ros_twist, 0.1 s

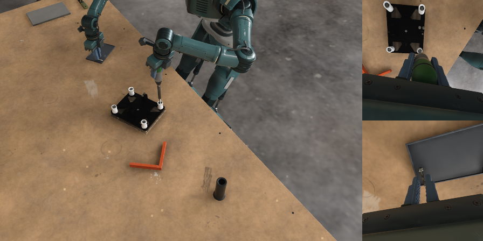R 576 -221 34, 0 0 -100, -83 -56 0, 13. L 488 250 247, 7 -25 -97, -96 -27 0, 33. Base. Camera 987 1182 1256, -34 -52 -78, -83 55 0

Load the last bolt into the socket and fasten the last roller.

right_twist: {linear: {x: 0.000, y: 0.000, z: 0.000}, angular: {x: 0.00, y: 0.00, z: 0.00}}
right_gripper: {position: 0.013}
left_twist: {linear: {x: -0.007, y: 0.006, z: -0.029}, angular: {x: 0.00, y: 0.00, z: 0.00}}
left_gripper: {position: 0.000}
cmd_vel: {linear: {x: 0.000, y: 0.000}, angular: {z: 0.00}}
